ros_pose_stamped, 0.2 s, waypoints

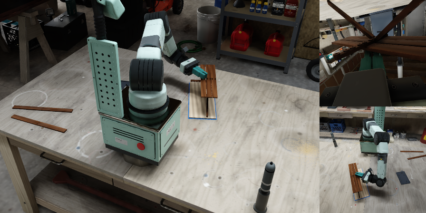R 474 -86 145, -33 -93 -15, 94 -33 -1, 6. Camera -927 -554 1003, 72 37 -58, 45 -89 -1
pose: {position: {x: 0.4737, y: -0.0861, z: 0.1447}, orientation: {x: 0.615, y: 0.443, z: -0.535, w: 0.374}}
gripper: {position: 0.0061}

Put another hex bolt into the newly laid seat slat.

pose: {position: {x: 0.4737, y: -0.0861, z: 0.1427}, orientation: {x: 0.615, y: 0.443, z: -0.535, w: 0.374}}
gripper: {position: 0.0002}
